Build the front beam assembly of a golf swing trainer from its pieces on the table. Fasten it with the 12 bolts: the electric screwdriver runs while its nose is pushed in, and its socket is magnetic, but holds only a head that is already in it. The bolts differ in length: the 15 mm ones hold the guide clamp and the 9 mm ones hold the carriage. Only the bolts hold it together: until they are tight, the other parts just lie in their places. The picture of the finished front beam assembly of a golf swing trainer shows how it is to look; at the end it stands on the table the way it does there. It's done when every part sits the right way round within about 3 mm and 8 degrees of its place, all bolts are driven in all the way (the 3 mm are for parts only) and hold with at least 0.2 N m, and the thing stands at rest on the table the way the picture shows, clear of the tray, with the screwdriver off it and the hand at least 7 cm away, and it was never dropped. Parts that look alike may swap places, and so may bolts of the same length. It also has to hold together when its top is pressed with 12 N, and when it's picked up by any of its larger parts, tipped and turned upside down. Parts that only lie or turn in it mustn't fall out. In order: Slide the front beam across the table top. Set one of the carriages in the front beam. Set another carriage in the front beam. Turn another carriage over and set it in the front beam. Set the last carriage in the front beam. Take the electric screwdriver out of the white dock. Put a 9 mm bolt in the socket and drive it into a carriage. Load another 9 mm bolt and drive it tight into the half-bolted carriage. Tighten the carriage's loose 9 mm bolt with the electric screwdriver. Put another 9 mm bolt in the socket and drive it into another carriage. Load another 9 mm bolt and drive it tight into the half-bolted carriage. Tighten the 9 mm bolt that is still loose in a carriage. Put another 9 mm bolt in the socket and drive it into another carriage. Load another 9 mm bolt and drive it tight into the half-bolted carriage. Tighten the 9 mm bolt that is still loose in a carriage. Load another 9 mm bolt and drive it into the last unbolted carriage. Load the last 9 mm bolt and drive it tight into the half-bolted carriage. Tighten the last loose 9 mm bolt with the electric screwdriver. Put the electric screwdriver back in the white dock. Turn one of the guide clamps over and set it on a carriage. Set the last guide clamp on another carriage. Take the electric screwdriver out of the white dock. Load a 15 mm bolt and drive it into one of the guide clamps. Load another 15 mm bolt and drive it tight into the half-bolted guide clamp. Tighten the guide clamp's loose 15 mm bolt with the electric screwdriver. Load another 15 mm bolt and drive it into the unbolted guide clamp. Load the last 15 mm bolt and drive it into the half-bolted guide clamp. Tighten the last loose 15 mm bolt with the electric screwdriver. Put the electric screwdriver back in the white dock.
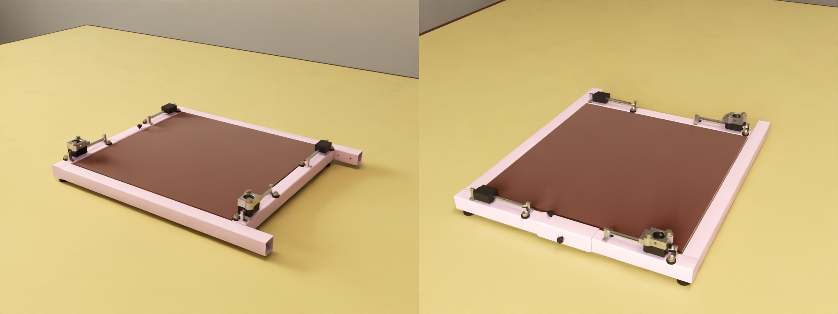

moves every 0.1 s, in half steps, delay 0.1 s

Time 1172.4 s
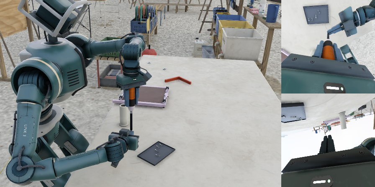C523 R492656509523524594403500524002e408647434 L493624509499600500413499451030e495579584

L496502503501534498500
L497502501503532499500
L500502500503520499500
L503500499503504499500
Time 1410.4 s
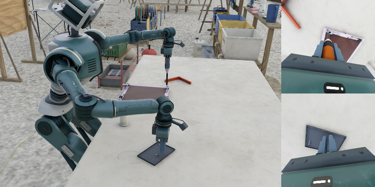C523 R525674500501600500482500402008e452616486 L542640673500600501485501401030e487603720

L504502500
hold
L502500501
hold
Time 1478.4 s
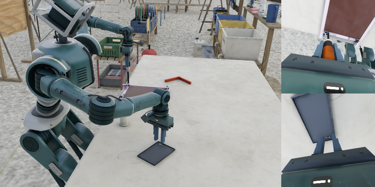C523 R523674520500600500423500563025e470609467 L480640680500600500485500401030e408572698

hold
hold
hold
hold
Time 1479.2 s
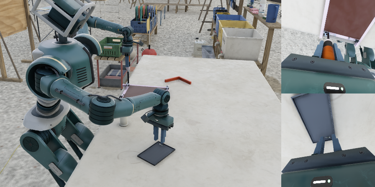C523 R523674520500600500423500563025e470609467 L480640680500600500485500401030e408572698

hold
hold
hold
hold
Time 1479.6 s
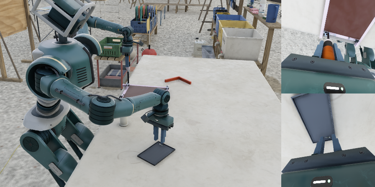C523 R523674520500600500423500563025e470609467 L480640680500600500485500401030e408572698

hold
hold
hold
hold
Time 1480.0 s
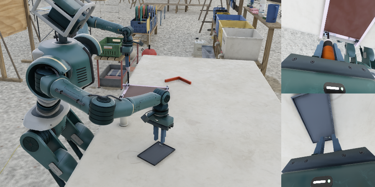C523 R523674520500600500423500563025e470609467 L480640680500600500485500401030e408572698

hold
hold
hold
hold
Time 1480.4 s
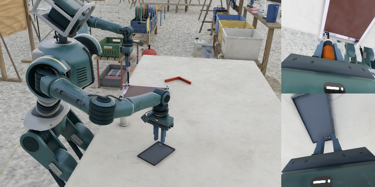C523 R523674520500600500423500563025e470609467 L480640680500600500485500401030e408572698

hold
hold
hold
hold
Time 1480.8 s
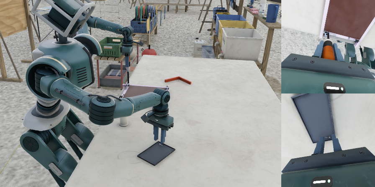C523 R523674520500600500423500563025e470609467 L480640680500600500485500401030e408572698

hold
hold
hold
hold
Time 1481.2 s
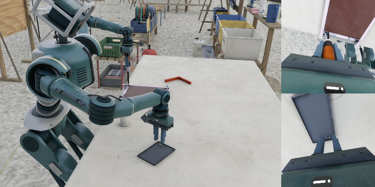C523 R523674520500600500423500563025e470609467 L480640680500600500485500401030e408572698

hold
hold
hold
hold
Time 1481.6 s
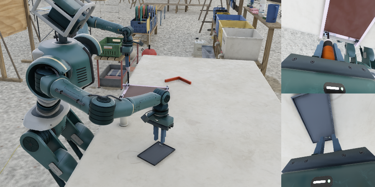C523 R523674520500600500423500563025e470609467 L480640680500600500485500401030e408572698

hold
hold
hold
hold
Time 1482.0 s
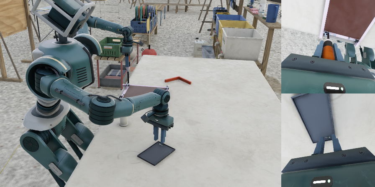C523 R523674520500600500423500563025e470609467 L480640680500600500485500401030e408572698

hold
hold
hold
hold
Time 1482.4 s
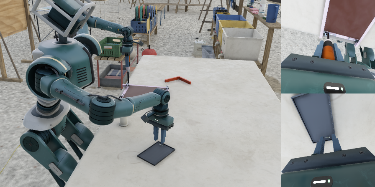C523 R523674520500600500423500563025e470609467 L480640680500600500485500401030e408572698

hold
hold
hold
hold
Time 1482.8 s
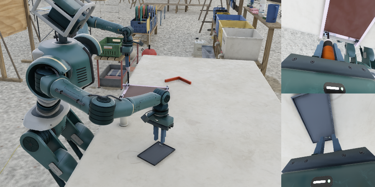C523 R523674520500600500423500563025e470609467 L480640680500600500485500401030e408572698

R502502501 L503500499
R505506503 L503500499500498500500
R506510506 L502496501500496500500
R508514507499502502500 L502490501500494500500
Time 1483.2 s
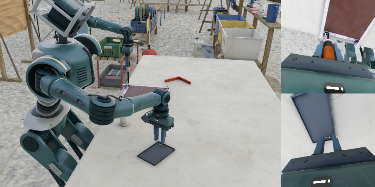C523 R524675520500600500423500564025e470609468 L480640680499600500486500401030e409572698

R509516505 L500478500501494498500
R507516504 L501470498501496498500
R504516502 L501470498
R502516501 L501472498
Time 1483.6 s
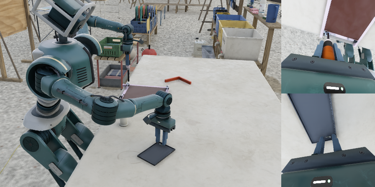C523 R526678521499600500423500564025e472611470 L480636680500600500489500401030e408571697

R500512500 L501480498
R500508500 L500488500
R500506500
L500498500500498500500
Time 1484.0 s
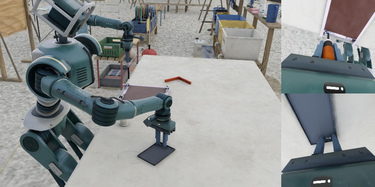C523 R526680521499600500423500564025e472612470 L481632680500600500489500401030e408571697

hold
hold
R500500500500500500475
hold
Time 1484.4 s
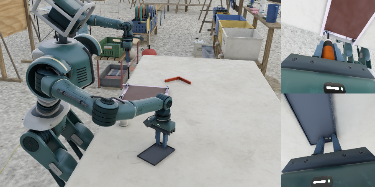C523 R526681521499600500423500564025e472612470 L481632680500600500490500400030e408571697

hold
hold
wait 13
R501496498
R501492498
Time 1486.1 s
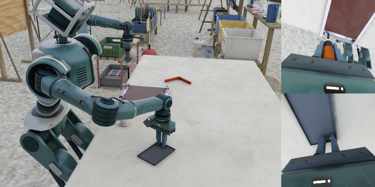C523 R526680521499600500423500564017e472612470 L481632680500600500490500400030e408571697

R502490496
R500490496
R498494492
R497498494
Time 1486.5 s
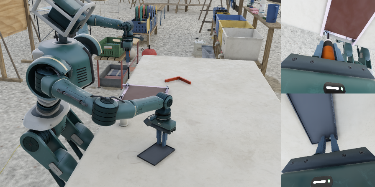C523 R526678520499600500423500564017e471611469 L481632680500600500490500400030e408571697

R497506494
R498510495
R499510497
R502506501
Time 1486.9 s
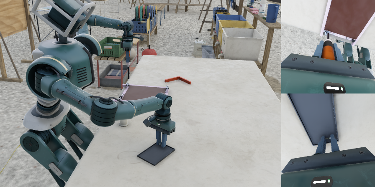C523 R525680519499600500423500564017e471612469 L481632680500600500490500400030e408571697

R502504501
hold
hold
hold
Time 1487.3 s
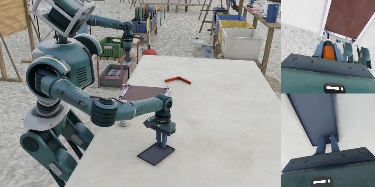C523 R526680519499600500423500564017e471612469 L481632680500600500490500400030e408571697

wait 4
R500500500500500500514
R500500500500500500506
hold
hold
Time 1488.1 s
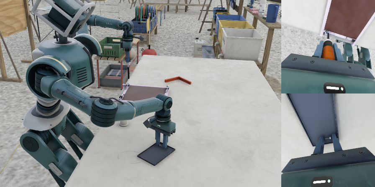C523 R526680519499600500423500564023e471612469 L481632680500600500490500400030e408571697

R500496500
R498492499500498500500
R500486500500490500500
R501484498500478500500
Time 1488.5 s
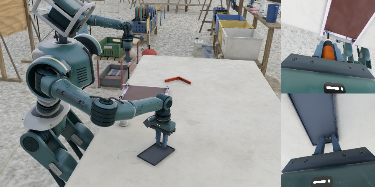C523 R526678519499600500420500560023e471611469 L481632680500600500490500400030e408571697

R504484497502460501500
R505488496502444501500
R506492497500432500486
R507494495500426500500
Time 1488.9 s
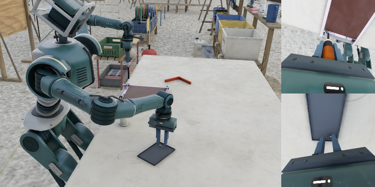C523 R526676518499600500404499528018e471610469 L481632680500600500490500400030e408571697

R506494494500424500500
R506496494500424500500
R507496495500424500500
R507496495500424500500
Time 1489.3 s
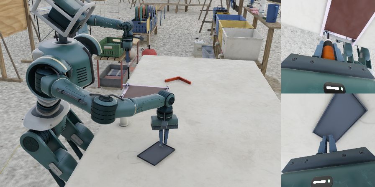C523 R528675517500600499404500472008e471609469 L481632680500600500490500400030e408571697

R506494497500426500500
R505494498500432500500
R505496498500446500500
R504498497500462500500
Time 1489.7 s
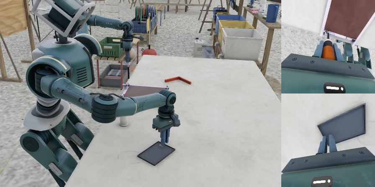C523 R529674516500600499429500430008e472608469 L481632680500600500490500400030e408571697

R503498499500478500500
hold
R500500500
hold
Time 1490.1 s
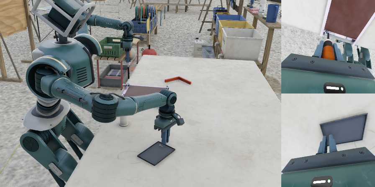C523 R529674516500600499436500423008e472608469 L481632680500600500490500400030e408571697

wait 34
R497502501
R495508502
R492514502500498500500
R491520504
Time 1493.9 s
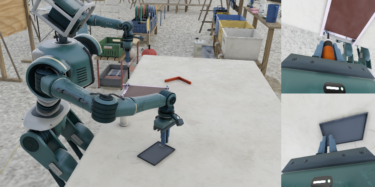C523 R528675516500600499436500423008e471609469 L481632680500600500490500400030e408571697

R490522506
R493520505
R496514503
R500512500
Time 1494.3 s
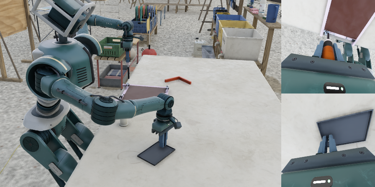C523 R527679517500600499436500423008e471610469 L481632680500600500490500400030e408571697

R500510500
hold
hold
R500502500501500498492
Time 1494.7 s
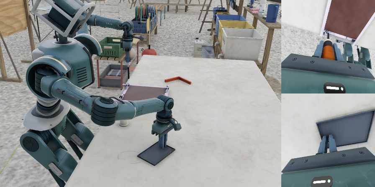C523 R527681517500600499436500423008e471611469 L481632680500600500490500400030e408571697

hold
hold
R500502500
hold
hold
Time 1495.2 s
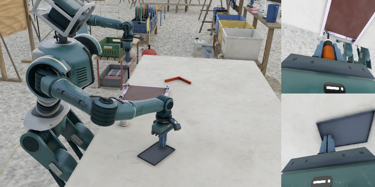C523 R527681517501600500436501423002e471611469 L481632680500600500490500400030e408571697

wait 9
R500500500 L502498496
R500494500 L502500488
R497484501504502500500 L502500471
R494472503513510498500 L503502452500502500500
R488466509524520497500 L503502431
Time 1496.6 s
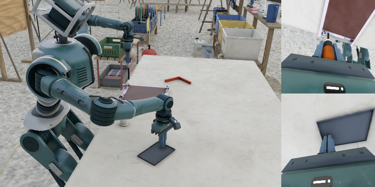C523 R526677518502600504434504425002e469610467 L481633674500600501490501401030e410571698

R480460516538528498500 L505504414
R473454520548536499500e445502443 L506504405
R469450520556542501500 L507504404e586550522
R469454520555538503500 L508502413500502500500
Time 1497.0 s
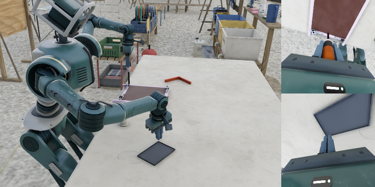C523 R521668522508593535418526449002e458611455 L482634655500600501489501401030e424577702

R476470514543528505500 L506500438
R484480509529518505500 L503498456497500501500e585614507
R485486508525514504500 L501498464e592642493
R485488508523514503500 L504496463e592622477
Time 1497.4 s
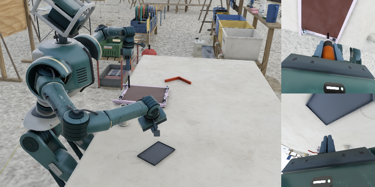C523 R516662524513582556410534472002e449614449 L483634644500600500489500401030e444601703

R485488508522514505500 L505496462e580570470
R476488510530516507500 L505500448e576532468
R467492514540518510500 L507502436500502500500e583514461
R462492516547520514500 L509500425e589506453
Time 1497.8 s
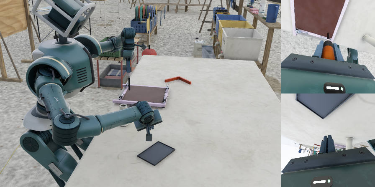C523 R511660526517568571406533491002e440617445 L485634633500600500488500401030e461611696

R455490516555522521500e440520481 L510498414e594500439
R450486516562522524500 L510496405e596488427
R450488512562520524500 L510492401e588470425
R456494510557514522500 L512490402498502499500e578454424
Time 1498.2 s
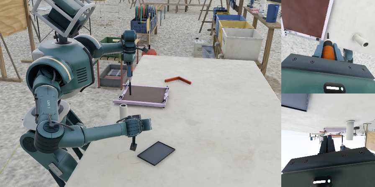C523 R501658530521536591403515516002e427621442 L487633613500600501488501401030e482609681

R467496510545510518500e463530501 L514484398e570440422
R477498508532506513500 L513478396e559428416
R488498505517502507500 L510478397e547420417
R495504504507500504500e497512501 L505484398e534420416
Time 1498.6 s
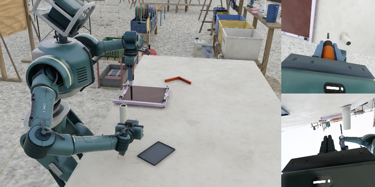C523 R496657531524515596403501524002e422625443 L489630591500600501487501401030e495594663

L505482398497502501500e528434411
L504478400
L509478403
L515484401
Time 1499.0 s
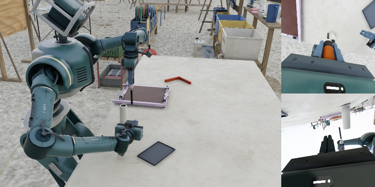C523 R496657531523515596403500524002e422626443 L490626570500600501487501401030e500584643

L516482399
L511480399498502499500
L510478398
L510478398
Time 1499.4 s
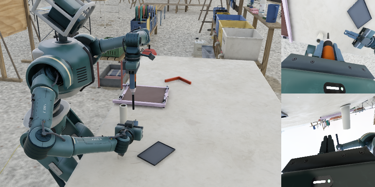C523 R496657531523515596403500524002e422626443 L493622549500600501486501401030e501580621

L512484411497502501500
L511490424
L510498448
L507502470
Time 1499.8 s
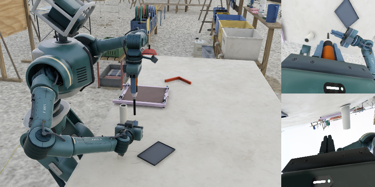C523 R496657531523515596403500524002e422626443 L495621533500600501485501401030e498579606

L505504487
L503504495
hold
hold
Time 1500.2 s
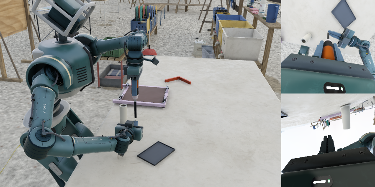C523 R496657531523515596403500524002e422626443 L496622531500600500485500401030e497580605

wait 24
L500502500
L501512503
R500498500 L501522503
L500516500
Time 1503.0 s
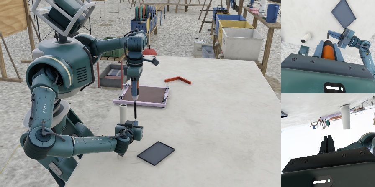C523 R496657531523515596403500524002e422626443 L496623531500600500485500401030e498581605

L500506500500504500500
L500502500500516500500
L502502501500528500500
L501502503501534498500
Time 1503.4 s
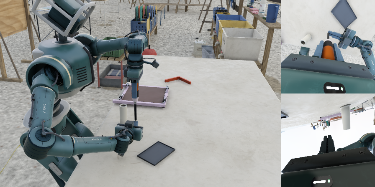C523 R496657531523515596403500524002e422626443 L496625531500600500478500403030e498581605

L501502503501534498500
L500500504500534500500
L499502502502534501500
L497502501503536499500
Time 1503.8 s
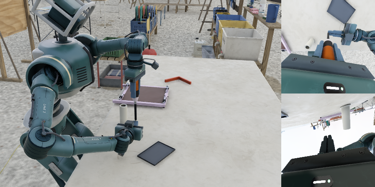C523 R496657531523515596403500524002e422626443 L496624531500600499454499411030e498582606

L498502499503536499500
L500500500500534500500
L503500499500534500500
L504502500500534500500
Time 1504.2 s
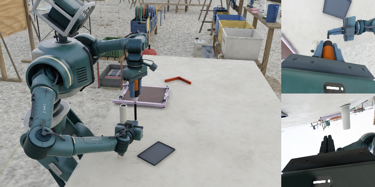C523 R496657531523515596403500524002e422626443 L496624531500600500433500426030e498583605

L505500503500534500500
L503500506500534500500
L502500505501534498500
L498500504503534499500
